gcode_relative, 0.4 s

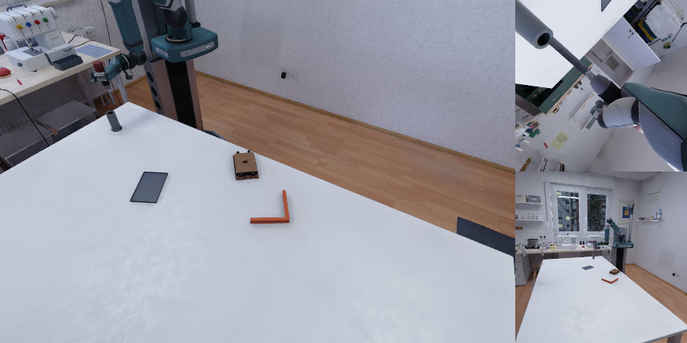R 131 -493 247, -42 -91 0, 91 -42 6, 0, tips 35 65 102, 20 40 64, 6 40 63. Base. Camera 1364 -769 780, -48 51 -71, 71 70 2

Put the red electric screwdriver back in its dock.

G91 G1 X47.0 Y17.6 Z0.0 A-0.4 B0.0 C5.9 S0.0
M100 (base) -65.9 -4.0 7.3
